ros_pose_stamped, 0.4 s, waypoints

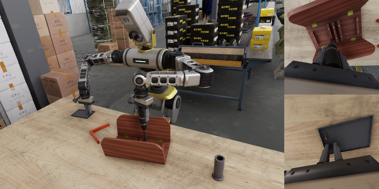R 307 -367 779, 0 0 -100, 16 -99 0, 14. L 419 192 943, 2 -1 -100, -24 -97 0, 37. Base. Camera 1087 664 1462, -74 -52 -43, -53 84 -10
right_pose: {position: {x: 0.3066, y: -0.3671, z: 0.7794}, orientation: {x: 0.997, y: 0.083, z: 0.000, w: 0.001}}
right_gripper: {position: 0.0141}
left_pose: {position: {x: 0.4186, y: 0.1916, z: 0.9435}, orientation: {x: 0.993, y: -0.119, z: 0.012, w: 0.001}}
left_gripper: {position: 0.0375}
base: {forward: 0.0000, left: 0.0000, turn_left: 0.000}

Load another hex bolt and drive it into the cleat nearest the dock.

right_pose: {position: {x: 0.3077, y: -0.3748, z: 0.7785}, orientation: {x: 0.997, y: 0.082, z: 0.000, w: 0.001}}
left_pose: {position: {x: 0.4179, y: 0.1922, z: 0.9385}, orientation: {x: 0.993, y: -0.119, z: 0.008, w: 0.000}}
left_gripper: {position: 0.0000}
